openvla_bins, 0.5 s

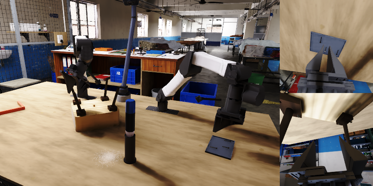R -321 1 953, -42 88 -24, 81 24 -53, 74. L 314 150 809, -11 96 24, 49 -15 86, 16. Camera 1220, 2 -95 -30

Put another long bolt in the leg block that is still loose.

128 128 128 128 128 128 253 189 156 151 140 134 111 54
